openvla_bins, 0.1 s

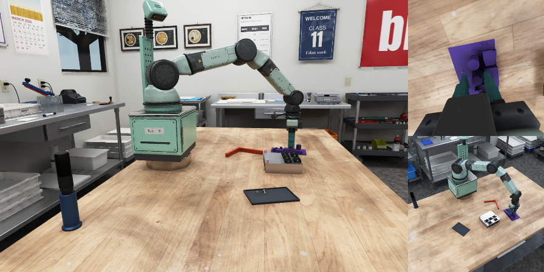R 425 37 1311, 3 98 22, -30 22 -93, 35. Camera 372, -2 -98 -22

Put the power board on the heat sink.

128 128 128 128 128 128 95
